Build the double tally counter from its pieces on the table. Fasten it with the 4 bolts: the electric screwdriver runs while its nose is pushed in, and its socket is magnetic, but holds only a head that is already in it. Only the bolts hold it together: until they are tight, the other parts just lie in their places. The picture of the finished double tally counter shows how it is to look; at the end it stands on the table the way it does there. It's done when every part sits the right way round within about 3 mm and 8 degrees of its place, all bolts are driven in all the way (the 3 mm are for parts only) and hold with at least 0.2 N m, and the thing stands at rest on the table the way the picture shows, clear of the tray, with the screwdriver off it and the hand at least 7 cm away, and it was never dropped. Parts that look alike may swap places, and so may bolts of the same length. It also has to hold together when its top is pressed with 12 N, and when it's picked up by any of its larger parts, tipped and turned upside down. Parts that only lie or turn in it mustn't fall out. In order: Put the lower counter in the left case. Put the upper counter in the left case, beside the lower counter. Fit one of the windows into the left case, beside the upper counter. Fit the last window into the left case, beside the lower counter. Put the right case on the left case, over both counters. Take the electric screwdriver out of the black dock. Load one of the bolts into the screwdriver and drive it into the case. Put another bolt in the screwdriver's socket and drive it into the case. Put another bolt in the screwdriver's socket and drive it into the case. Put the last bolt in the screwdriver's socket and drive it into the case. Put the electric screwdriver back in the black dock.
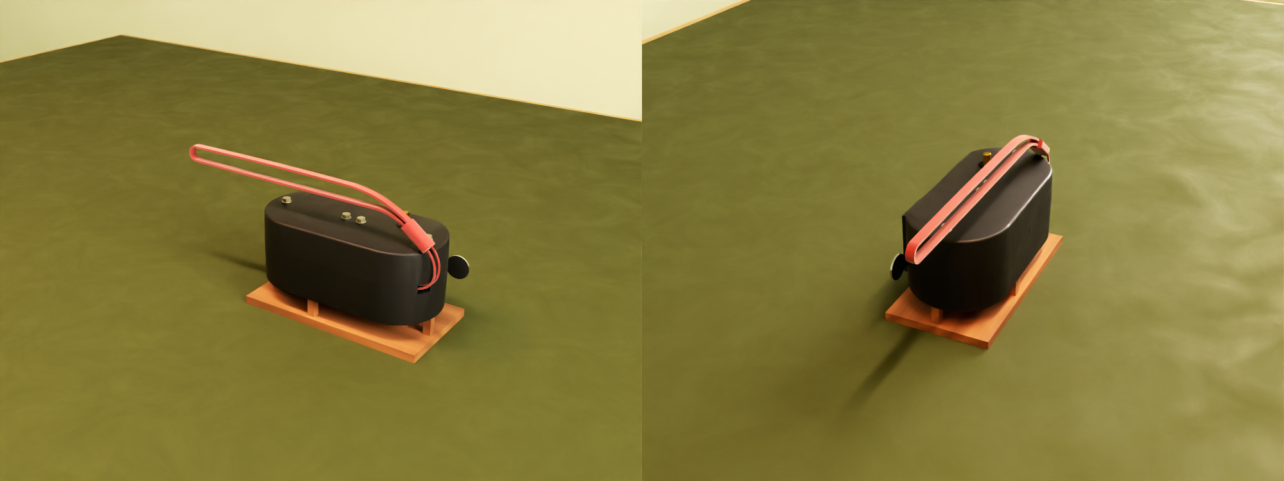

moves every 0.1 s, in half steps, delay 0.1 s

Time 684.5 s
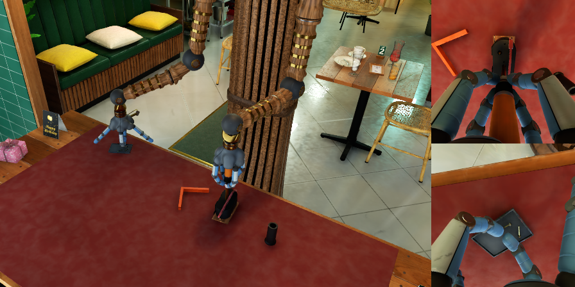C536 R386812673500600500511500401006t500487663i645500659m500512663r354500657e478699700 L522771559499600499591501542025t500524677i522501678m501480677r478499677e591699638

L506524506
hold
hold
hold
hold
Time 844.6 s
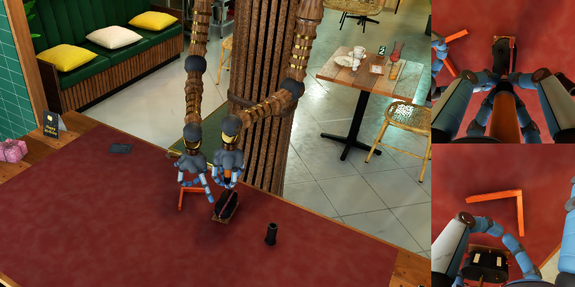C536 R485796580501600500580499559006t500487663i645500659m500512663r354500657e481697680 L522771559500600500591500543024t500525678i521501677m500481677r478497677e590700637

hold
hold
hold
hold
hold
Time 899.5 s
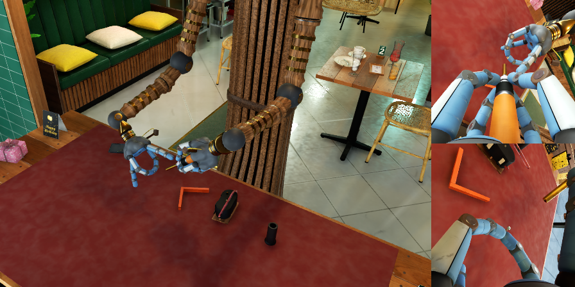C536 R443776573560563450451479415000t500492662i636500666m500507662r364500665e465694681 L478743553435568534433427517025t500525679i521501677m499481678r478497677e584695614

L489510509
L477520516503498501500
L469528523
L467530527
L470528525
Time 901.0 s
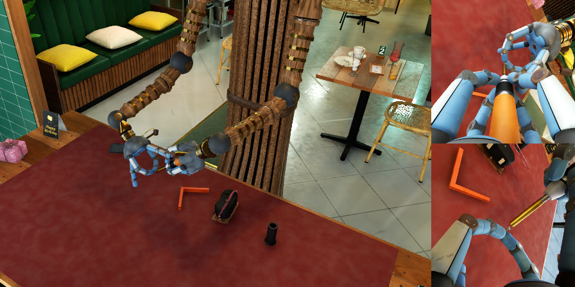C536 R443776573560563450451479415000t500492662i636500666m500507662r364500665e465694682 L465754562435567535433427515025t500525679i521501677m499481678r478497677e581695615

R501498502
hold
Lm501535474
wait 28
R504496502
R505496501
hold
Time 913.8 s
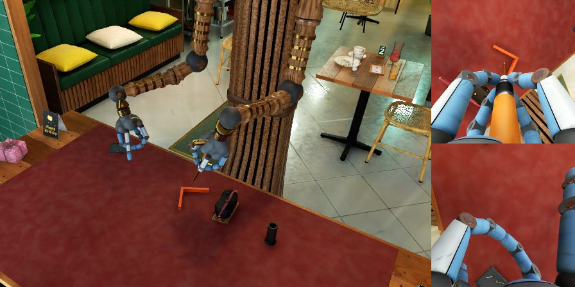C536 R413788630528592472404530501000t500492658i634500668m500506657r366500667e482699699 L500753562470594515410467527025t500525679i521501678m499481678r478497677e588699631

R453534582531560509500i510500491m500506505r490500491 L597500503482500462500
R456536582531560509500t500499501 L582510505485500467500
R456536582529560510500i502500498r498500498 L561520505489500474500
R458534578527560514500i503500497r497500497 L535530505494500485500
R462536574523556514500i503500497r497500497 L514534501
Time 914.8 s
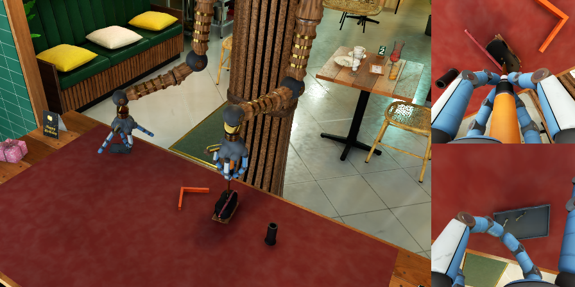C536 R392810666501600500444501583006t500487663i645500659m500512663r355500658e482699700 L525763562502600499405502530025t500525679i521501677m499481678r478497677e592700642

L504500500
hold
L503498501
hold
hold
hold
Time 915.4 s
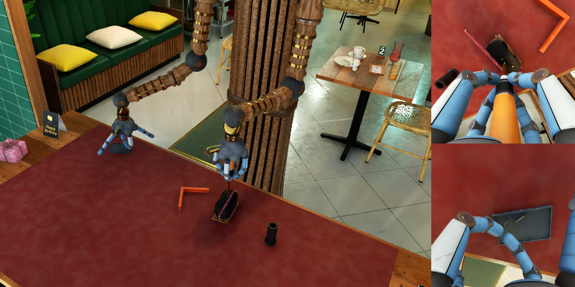C536 R392812666501600500444500583006t500487663i646500658m500512663r354500657e481699700 L525763562502600499405502530025t500525679i521501677m499481678r478497677e592700642

hold
hold
Lr535506476
hold
hold
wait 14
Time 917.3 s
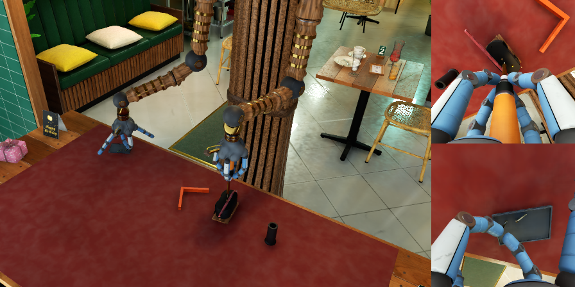C536 R392812666501600500444500583006t500487663i646500658m500512663r354500657e481699700 L525763562502600499405502530025t500525679i521501677m499481678r478497677e592700642

Li467500477
hold
hold
hold
hold
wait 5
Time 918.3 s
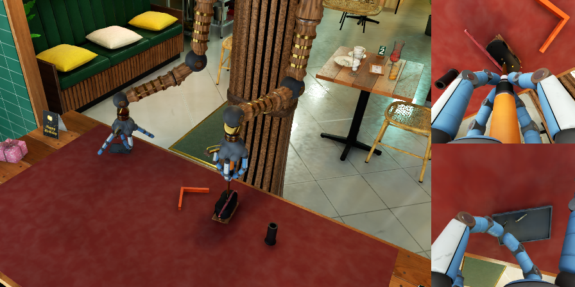C536 R392812666501600500444500583006t500487663i646500658m500512663r354500657e481699700 L525763562502600499405502530025t500525679i521501677m499481678r478497677e592700642

hold
hold
hold
hold
hold
hold
hold
Li467499477
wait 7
Lm500535475
hold
hold
L503498501
L504500502
L504502502
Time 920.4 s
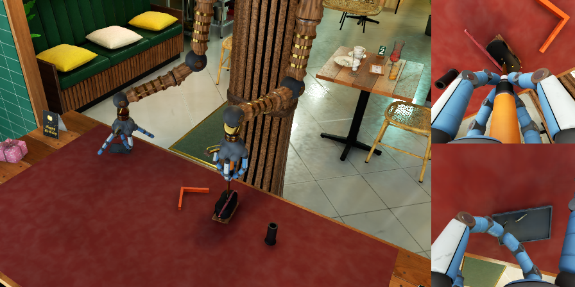C536 R392812666501600500444500583006t500487663i646500658m500512663r354500657e481699700 L525763562502600499405502530025t500525679i521501677m499481678r478497677e592700642

L503504501
L503504501
L503502501
L503502501
L503502501
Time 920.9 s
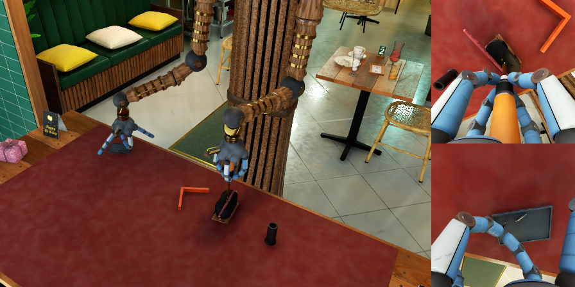C536 R392812666501600500444500583006t500487663i646500658m500512663r354500657e481699700 L525765562502600499405502530025t500525679i521501677m499481678r478497677e592700642

L503500501
hold
L504500502
L503502501
L503502501i467500477
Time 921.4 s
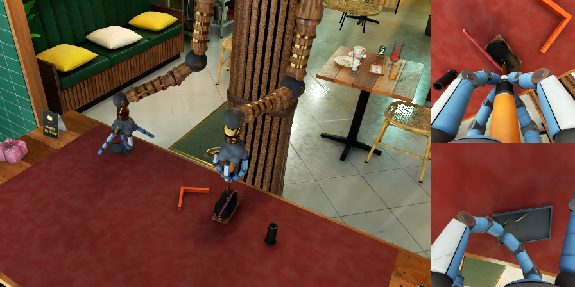C536 R392812666501600500444500583006t500487663i646500658m500512663r354500657e481699700 L525766562502600499405502530025t500525679i521501677m499481678r478497677e592700642

hold
L502502503t500474484
L502504503
L501506502
L503508501
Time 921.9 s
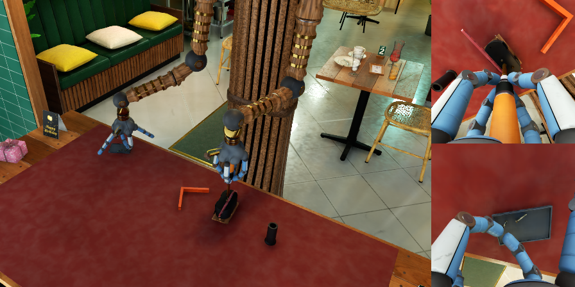C536 R392812666501600500444500583006t500487663i646500658m500512663r354500657e481699700 L525767562502600499405502530025t500525679i521501677m499481678r478497677e592700642

L503508501
Lm501535475
hold
hold
hold
L501496502502500499500
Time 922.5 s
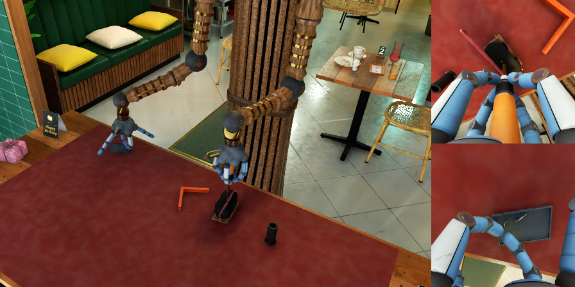C536 R392812666501600500444500583006t500487663i646500658m500512663r354500657e481699700 L525769562502600499405502530025t500525679i521501677m499481678r478497677e592700642

hold
hold
hold
hold
hold
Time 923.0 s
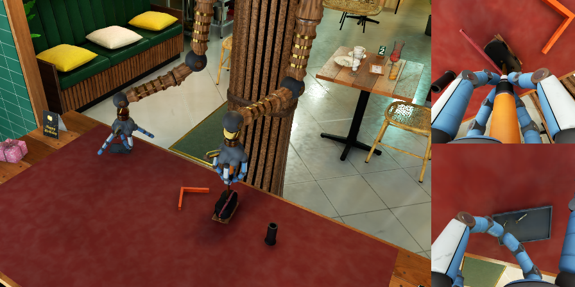C536 R392812666501600500444500583006t500487663i646500658m500512663r354500657e481699700 L525769562502600500405502530025t500525679i521501678m500481678r478497677e592700642

hold
hold
hold
L503502501
L503506501
L503510501
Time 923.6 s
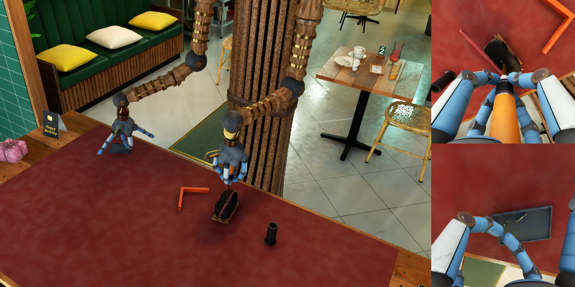C536 R392812666501600500444500583006t500487663i646500658m500512663r354500657e481699700 L525769562502600500405502530025t500525679i521501677m500481678r478497677e592700642

L504514502
L504514502
L504514502
L502518503r534503476
L502520503m501534475
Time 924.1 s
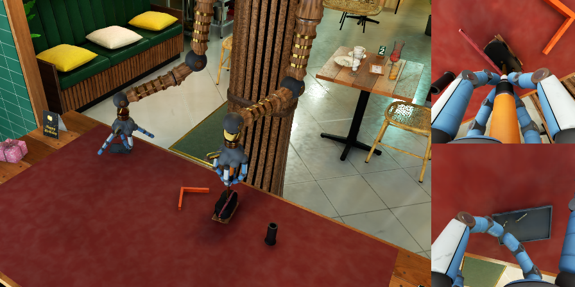C536 R392812666501600500444500583006t500487663i646500658m500512663r354500657e481699700 L525771562502600499404502530025t500525678i521501677m499481677r478497677e592700641

Li467499477r534503477
L504520502
L504522502
hold
Lm501534476
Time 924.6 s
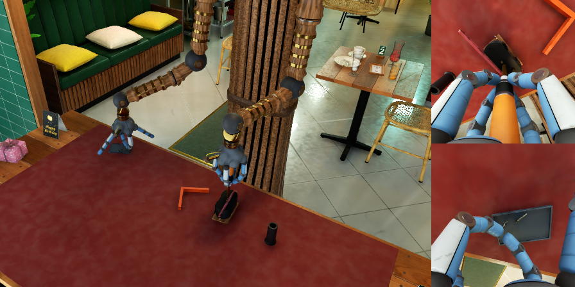C536 R392812666501600500444500583006t500487663i646500658m500512663r354500657e481699700 L525771562502600500405502530024t500525678i521500677m499481677r478497677e591700641

hold
hold
hold
hold
L505522504
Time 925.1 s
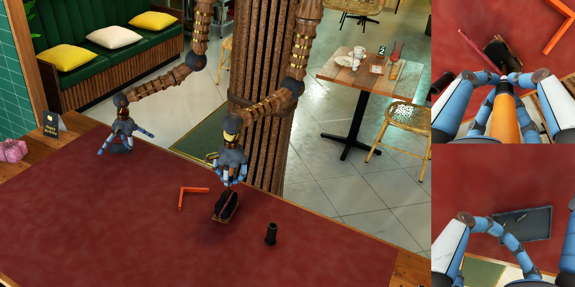C536 R392812666501600500444500583006t500487663i646500658m500512663r354500657e481699700 L525771562502600500405502530025t500525678i521500677m499481677r478496677e591700641

hold
hold
hold
hold
hold
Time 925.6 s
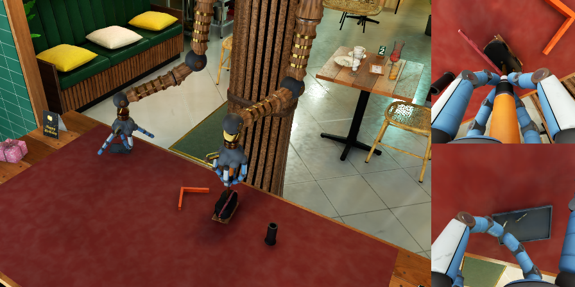C536 R392812666501600500444500583006t500487663i646500658m500512663r354500657e481699700 L525771562502600500405502530025t500525678i521500677m499481677r478497677e591700641

L503522505
hold
hold
L505522504
hold
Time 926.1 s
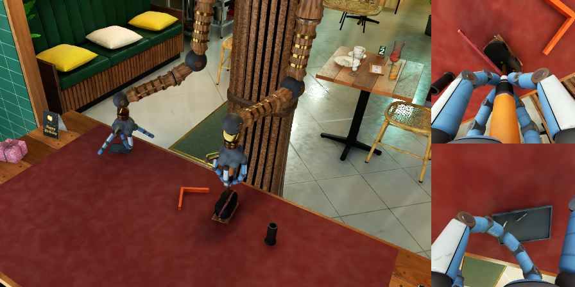C536 R392812666501600500444500583006t500487663i646500658m500512663r354500657e481699700 L525772562502600500404502530025t500525678i521500677m499481677r478496677e591700641

hold
hold
L505524504
hold
L505522504
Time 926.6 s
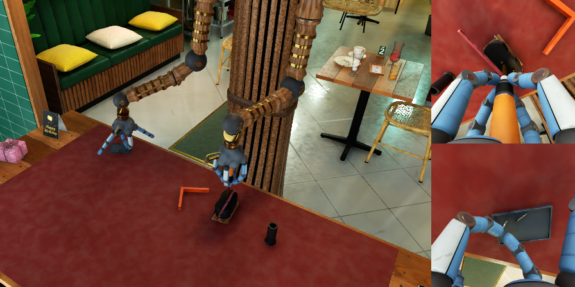C536 R392812666501600500444500583006t500487663i646500658m500512663r354500657e481699700 L525772562502600500405502530024t500525678i521500677m499481677r478496677e591700641

hold
hold
hold
hold
L503522505
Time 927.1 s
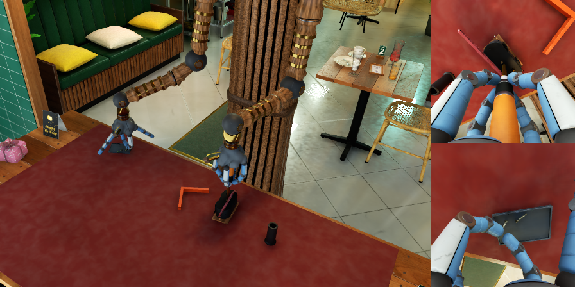C536 R392812666501600500444500583006t500487663i646500658m500512663r354500657e481699700 L525772562502600500405502530025t500525678i521500677m499481677r478496677e591700641

hold
L504524502
hold
L505522504
hold
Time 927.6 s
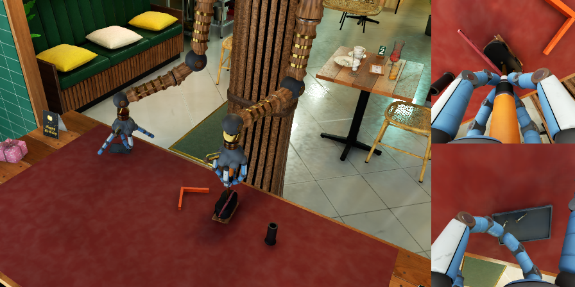C536 R392812666501600500444500583006t500487663i646500658m500512663r354500657e481699700 L525772562502600500405502530025t500525678i521500677m499481677r478496677e591700641

hold
L505524504
hold
hold
hold
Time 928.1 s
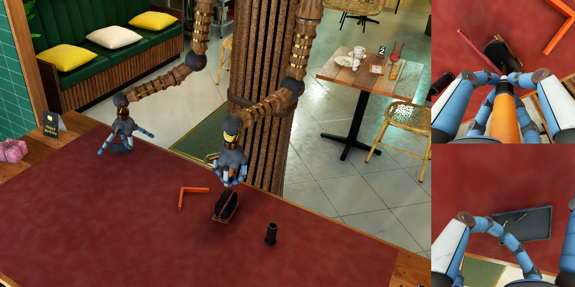C536 R392811666501600500444500583006t500487663i646500658m500512663r354500657e481699700 L525772562502600500405502530025t500525678i521500677m499481677r478496677e591700641

hold
hold
L505524504
hold
hold
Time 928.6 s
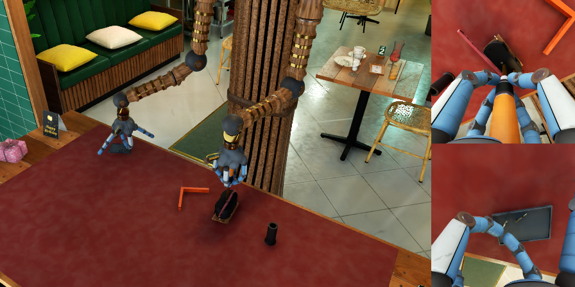C536 R392812666501600500444500583006t500487663i646500658m500512663r354500657e481699700 L525772562502600500405502530024t500525678i521500677m499481677r478496677e591700641

hold
hold
L503524505
hold
hold
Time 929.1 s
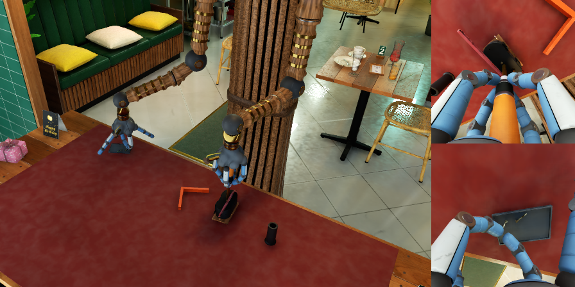C536 R392811666501600500444500583006t500487663i646500658m500512663r354500657e481699700 L525772562502600500404502530024t500525678i521500677m499481677r478496677e591700641

L505524504
hold
hold
hold
hold
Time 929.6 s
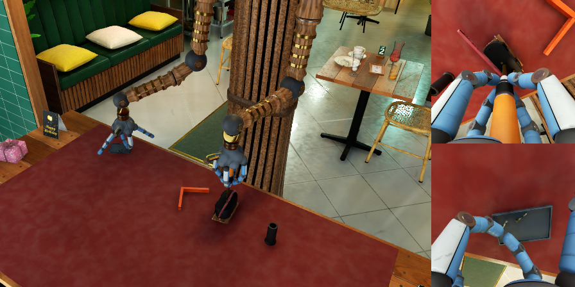C536 R392812666501600500444500583006t500487663i646500658m500512663r354500657e481699700 L525772562502600500404502529025t500525678i521500677m498481677r478497677e591700641

hold
hold
hold
L505522504
hold
L505524504
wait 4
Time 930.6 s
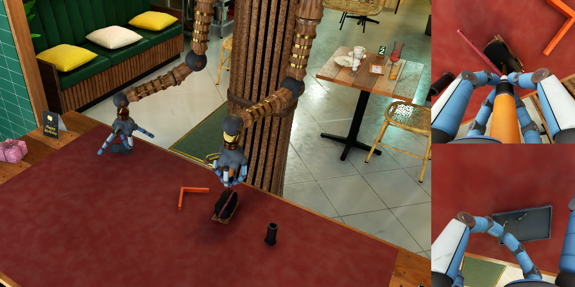C536 R392811666501600500444500583006t500487663i646500658m500512663r354500657e481699700 L525772562502600500404502530025t500525678i521500677m498481677r478497677e591700641

hold
hold
hold
hold
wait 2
L505522504
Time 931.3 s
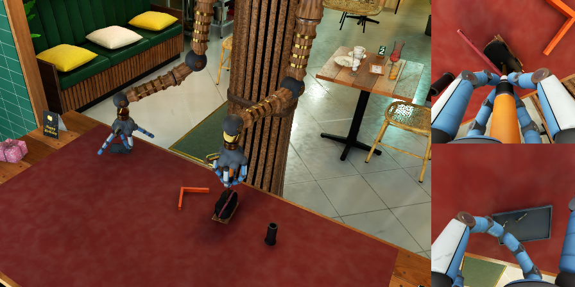C536 R392811666501600500444500583006t500487663i646500658m500512663r354500657e481699700 L525772562502600500404502530025t500525678i521500677m498481677r478497677e591700641

L505516504
L505506504
L503500505
L503496505
L503496505
